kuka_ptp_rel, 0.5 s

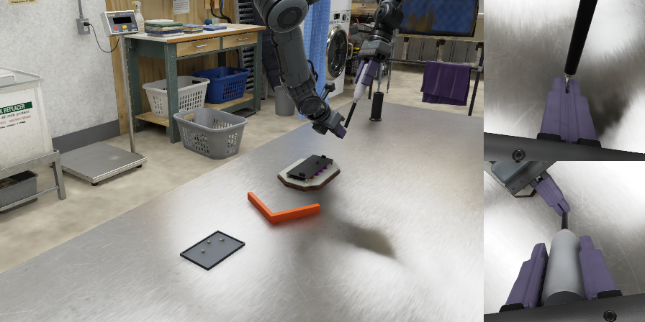R joints 77 28 -108 117 -47 -18 -76, 330 22 226, 0 44 -90, 91 -37 -18, 32. L joints 48 49 -107 93 -12 15 -148, 330 105 73, 0 -78 -63, -100 0 1, 2. Torso joints 559. Base. Camera -501 1130 513, 73 -56 -39, -61 -80 0

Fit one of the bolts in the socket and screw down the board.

R: PTP_REL {A1 -0.45, A2 0.55, A3 0.29, A4 0.14, A5 0.38, A6 0.04, A7 1.01}
R: GRIP(0.0)
L: PTP_REL {A1 0.16, A2 0.19, A3 0.09, A4 0.82, A5 -0.16, A6 -0.58, A7 0.21}
L: GRIP(0.0)
